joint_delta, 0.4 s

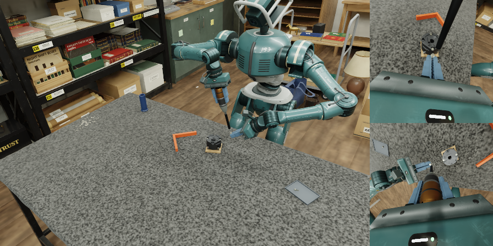R joints 99 18 -83 89 -74 88 60, 448 17 1046, -4 24 -97, 20 -95 -25, 38. L joints 61 55 -82 109 -77 35 -43, 442 77 870, 17 -78 -60, -98 -21 0, 3. Torso joints 365. Base. Camera 1412 636 1671, -63 -56 -54, -63 78 -7

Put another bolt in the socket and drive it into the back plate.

R495497498504495492505462 L500500500500500500500498 B500500500
